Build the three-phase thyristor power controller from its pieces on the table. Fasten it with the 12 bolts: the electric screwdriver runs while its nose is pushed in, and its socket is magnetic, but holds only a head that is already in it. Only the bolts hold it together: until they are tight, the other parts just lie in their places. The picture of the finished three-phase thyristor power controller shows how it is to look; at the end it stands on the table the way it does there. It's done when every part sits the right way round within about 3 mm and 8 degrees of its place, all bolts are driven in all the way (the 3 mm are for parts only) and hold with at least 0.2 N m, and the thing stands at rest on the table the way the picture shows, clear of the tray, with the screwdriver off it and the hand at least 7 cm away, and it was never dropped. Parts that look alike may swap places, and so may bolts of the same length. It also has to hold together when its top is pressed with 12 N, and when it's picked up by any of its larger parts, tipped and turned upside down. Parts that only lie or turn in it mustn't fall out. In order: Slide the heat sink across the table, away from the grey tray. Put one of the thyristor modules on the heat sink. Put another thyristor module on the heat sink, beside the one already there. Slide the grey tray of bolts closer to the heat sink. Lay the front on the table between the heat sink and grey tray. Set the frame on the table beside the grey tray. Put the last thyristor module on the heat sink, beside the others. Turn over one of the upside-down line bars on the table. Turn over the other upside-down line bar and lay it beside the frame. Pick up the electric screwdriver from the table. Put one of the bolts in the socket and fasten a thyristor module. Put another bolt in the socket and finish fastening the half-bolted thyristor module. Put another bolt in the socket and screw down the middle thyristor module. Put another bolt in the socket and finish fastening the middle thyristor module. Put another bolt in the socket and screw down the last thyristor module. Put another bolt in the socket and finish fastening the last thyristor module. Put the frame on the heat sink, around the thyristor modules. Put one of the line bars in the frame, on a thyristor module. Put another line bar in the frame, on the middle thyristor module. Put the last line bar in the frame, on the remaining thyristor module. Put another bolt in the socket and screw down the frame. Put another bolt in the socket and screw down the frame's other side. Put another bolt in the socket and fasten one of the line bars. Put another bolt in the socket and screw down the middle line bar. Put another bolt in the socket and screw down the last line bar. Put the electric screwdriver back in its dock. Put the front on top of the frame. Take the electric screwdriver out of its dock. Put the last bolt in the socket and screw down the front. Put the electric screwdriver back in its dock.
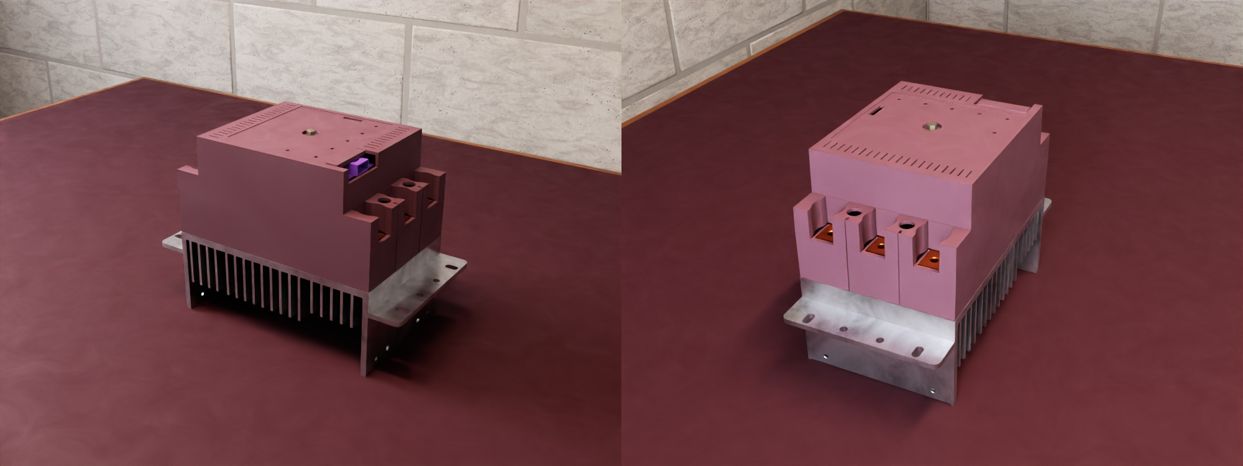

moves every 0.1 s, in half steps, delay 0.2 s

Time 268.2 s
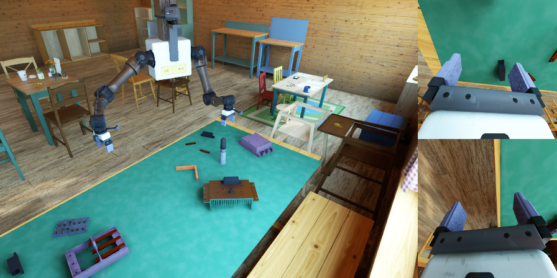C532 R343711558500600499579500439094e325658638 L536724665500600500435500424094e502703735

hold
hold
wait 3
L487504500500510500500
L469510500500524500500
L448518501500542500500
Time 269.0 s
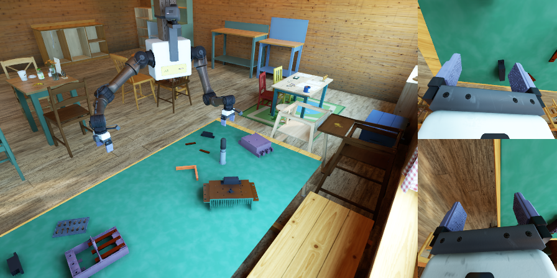C532 R342711558500600499579500438094e325658638 L536724665500600500434500425094e502703735

L432524501500558500500
L426528501500564500500
L425528503500566500500
L428528505500566500500
L427528510500566500500
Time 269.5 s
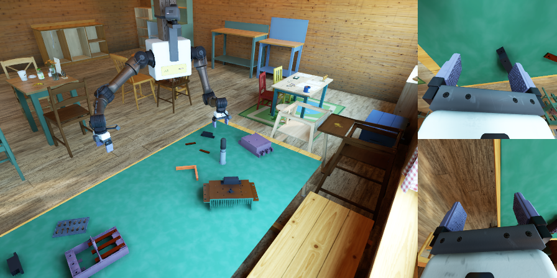C532 R342711558499600499579500438094e325658638 L520729665500600500408500461094e500705741

L427528512500566500500
L430526515500566500500
L442524514500556503500
L456520513500544503500
L474512507500528500500
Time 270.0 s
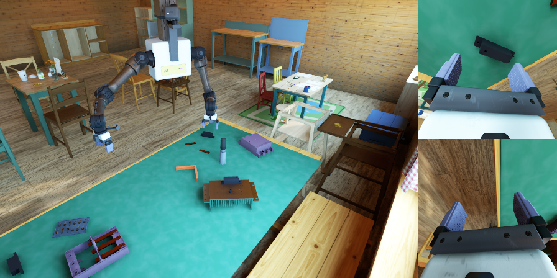C532 R342711558499600499579500438094e325658638 L501736668501600500402501520094e501706748

L490504502
hold
hold
L500500500
hold
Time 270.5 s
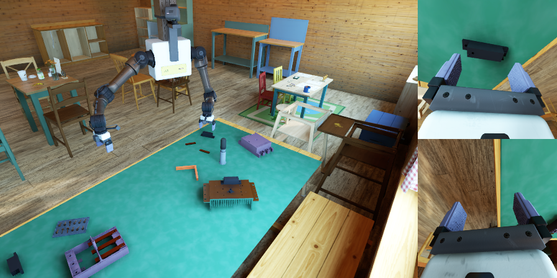C532 R343711558500600499579500438094e325658638 L497738669500600500407500536094e502706750

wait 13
L500502500
L500514500
L500530500
L500544500
L497552500
L500546500499500502500
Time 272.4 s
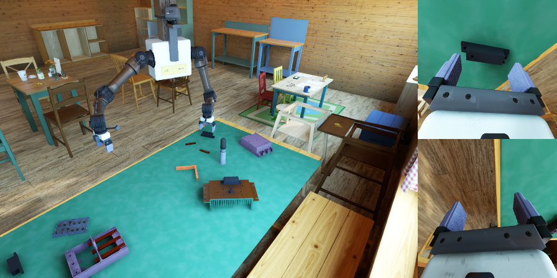C532 R343711558500600499579500438094e325658638 L497743669500600500407500536094e502706750

L500536500
L501528498
L498522499
L500512500
hold
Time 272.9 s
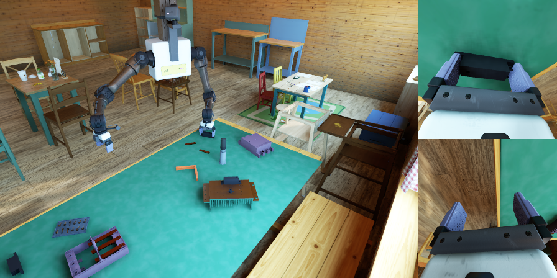C532 R343711558500600499579500438094e325658638 L497753669500600500407500536094e501707751

hold
L500500500500500500460
L498500499500500500460
L500500500500500500460
hold
L500500500500500500460
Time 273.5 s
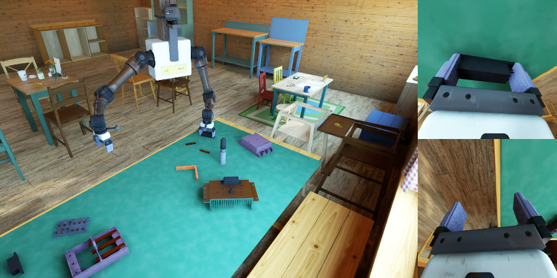C532 R342711558500600499579500438094e325658638 L496754669500600499407500536094e501707751

L500500500500500500490
L500494500500500500490
L500470500502500501490
L500444500
L501420498
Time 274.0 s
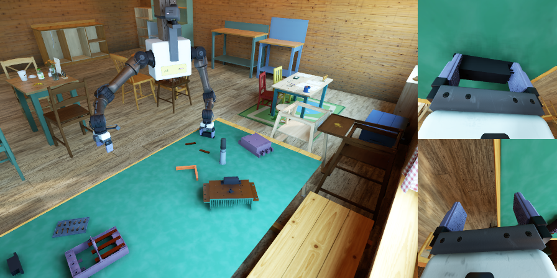C532 R342711558500600499579500438094e325658638 L497754669500600499407500536088e501707751

L502408501
L503402500
L503400497
L501398493500500500500e562472463
L499396494e628440455
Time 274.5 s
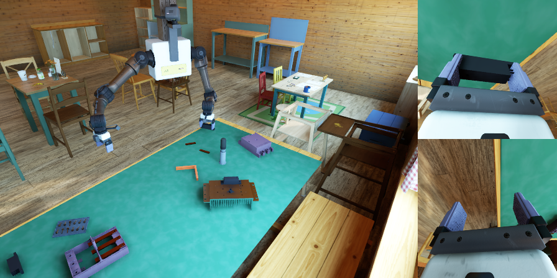C532 R342711558500600499579500438094e325658638 L497736669499600500407499536088e503706749

L504396501e653414450
L505400507e632408451
L499416504e593420457
L496438502e557440466
L497468500
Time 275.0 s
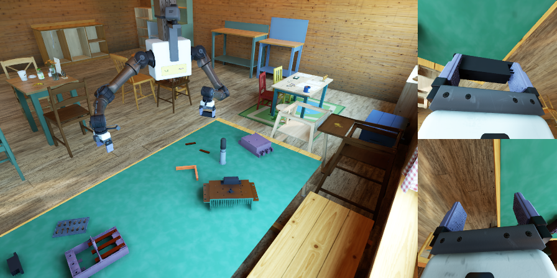C532 R343711558500600499579500439094e325658638 L497709669500600499407501536088e530690738

L500490500
hold
hold
hold
hold
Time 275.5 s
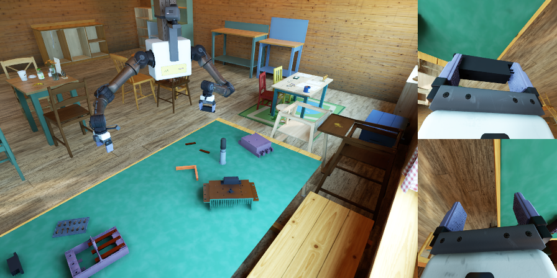C532 R343711558500600499579500439094e325658638 L497698669499600500407499536088e538683734

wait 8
R502498501
R512484510500494500500
R526466519500488500500
R543446530500480500500
R553434539500474500500
R560434544500470500500
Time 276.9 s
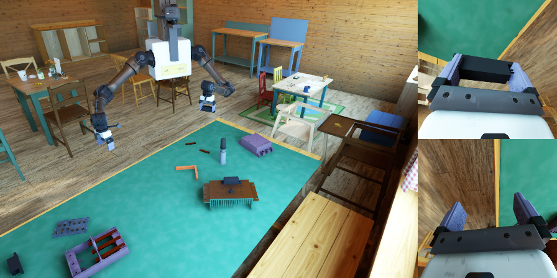C532 R345708560499600499581500442094e323657639 L497698669499600500407499536088e538683734

R563438547501470498500
R563440550501470498500
R562438554501468498500
R559440557503468500500
R558440559503468500500
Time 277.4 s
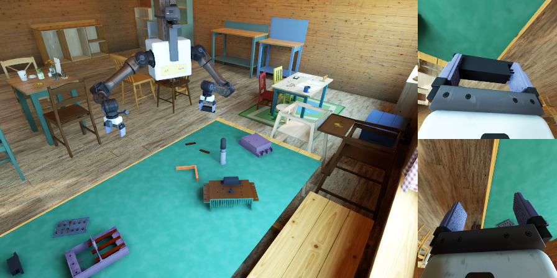C532 R359693570500600499592500462094e317652641 L497698669499600500407499536088e538683734

R557442560500466500500e491466492
R555444562500464500500
R552446566501464498500e491460490
R552450572501464498500e492458488
R546450577501462498500e495460491
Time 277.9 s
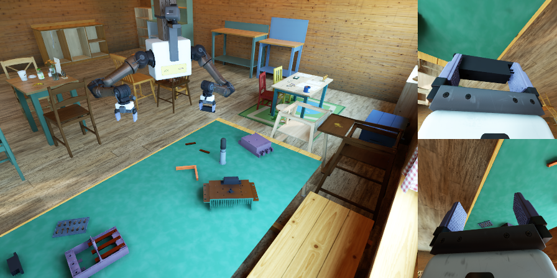C532 R375676587499600498600501494094e315646640 L497698669499600500407499536088e538683734

R543454577503462500500e500470490
R538464568503466500500e503476490
R530478551501474498500
R518488528501486498500
hold
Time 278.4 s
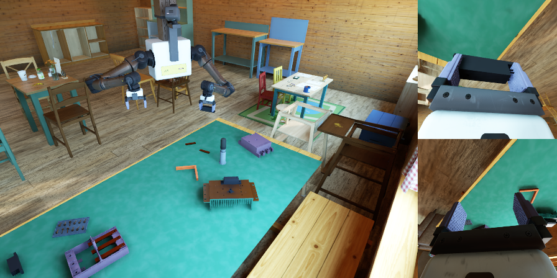C532 R387664606500600499597501526094e314638637 L497698669499600500407499536088e538683734

hold
R498500499500500500500
hold
R500500500 B501501499
B505502494
B512504485
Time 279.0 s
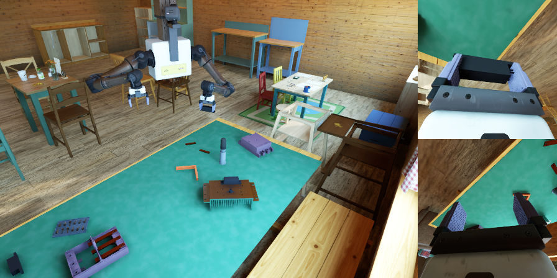C532 R389662610500600499595500532094e315637637 L497698669499600500407499536088e538683734

L501498496 B520508475
B528511465
B536514456
B542519448
B547523441
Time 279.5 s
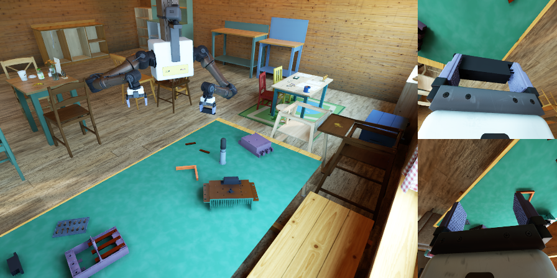C532 R387662608500600499596500527094e314637639 L497698662499600500409499541088e543683721

B552527435
B555533429
B556538427
B557542424
B556546422
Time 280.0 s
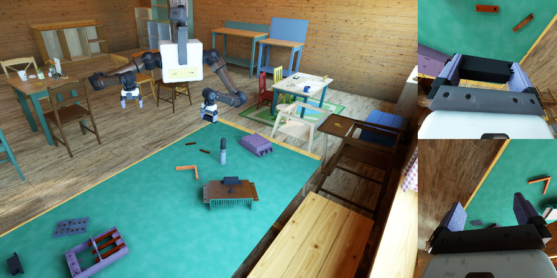C532 R380662600500600499600500504094e317637648 L500698627499600500421499561088e558683677

B553548423
B549550425
B543551428
B538550431
B533547436
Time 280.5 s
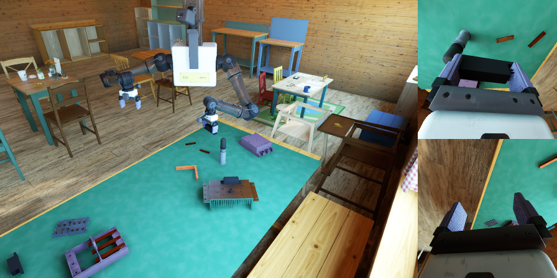C532 R379662599500600499597500476094e331637662 L501698592499600500441499581088e570683624

B527543443
B521538451
B516532459
B511526468
B507518478
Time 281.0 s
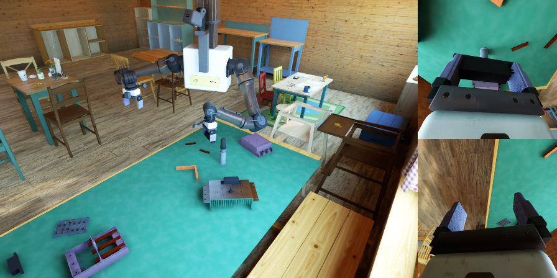C532 R382662604500600499590500457094e349637677 L500698571499600500459499591088e575683586

B504510487
hold
hold
hold
hold
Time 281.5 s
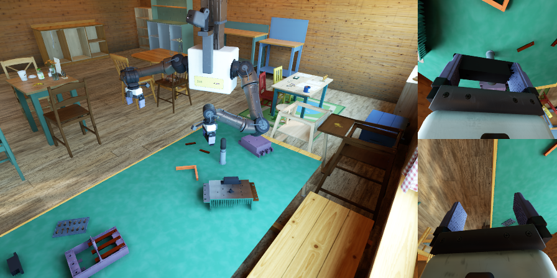C532 R384662608500600499586500449094e357637682 L499698565499600500467499594088e575683575

hold
hold
hold
hold
hold
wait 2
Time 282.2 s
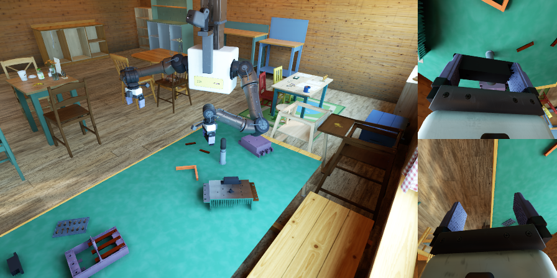C532 R384662608500600499586500449094e357637682 L499698565499600500467499594088e575683576

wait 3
L501500496500498500500
L509506476500490500500e515486489
L519514456498478499500e529470477
L528520432498466499500e541454469
L535524417500458500500e547442466
L537524411500454500500e544442469
L540524411500454500500
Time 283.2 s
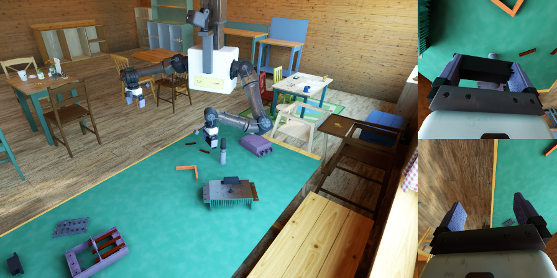C532 R384662608500600499586500449094e357638682 L502701557500600500454500589088e580677572

L540526414499454502500
L539530415499454502500
L539532413498454499500
L538532410498454499500
L538530410497454500500
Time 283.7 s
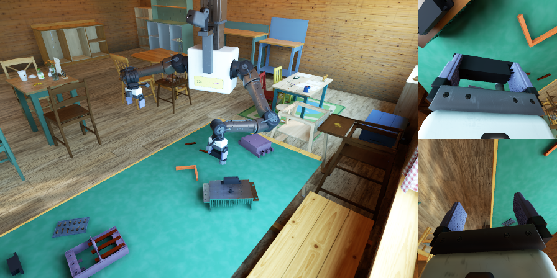C532 R384662608500600499586500449094e357637682 L513708533499600500421499562088e587670568

L540526411497454500500
L539524413498454499500e479490485
L537524411497454500500
L537526414497456500500
L533528426498460499500
